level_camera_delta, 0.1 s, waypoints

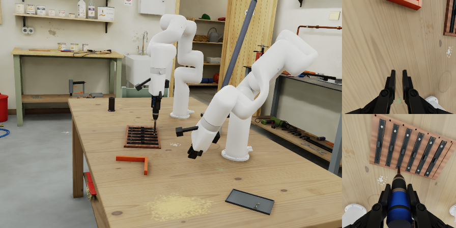R -47 373 1516, -1 100 1, -36 -1 93, 31. L 122 467 1164, -29 88 38, -7 -41 91, 13. Camera 560, 2 27 96, 100 -7 0

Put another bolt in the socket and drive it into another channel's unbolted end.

R501503499499500500469 L527504469507441482500
